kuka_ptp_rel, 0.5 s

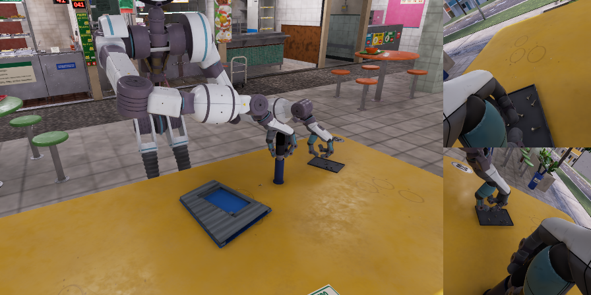R joints 92 4 -98 89 60 -45 24, 584 341 899, 1 1 -100, 34 94 1, 23, tips 21 31 153, 34 71 154, 8 78 153. L joints 8 25 29 105 24 -69 17, 532 614 790, 8 -9 -99, -83 -56 -2, 0, tips 24 -43 133, 27 -73 136, 9 -54 93. Torso joints 519. Base. Camera 1529 -368 1458, -83 38 -42, 43 90 -3

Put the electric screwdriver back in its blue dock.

R: PTP_REL {A1 0.02, A2 -0.08, A3 0.12, A4 0.01, A5 0.02, A6 -0.16, A7 0.01}
R: GRIP(8.6)
R: SET_thumb({thumb_x -0.4, thumb_y -23.7, thumb_z 9.9})
R: SET_index({index_x 1.5, index_y 4.3, index_z 2.2})
R: SET_middle({middle_x 0.1, middle_y 14.2, middle_z 8.4})
L: GRIP(0.0)
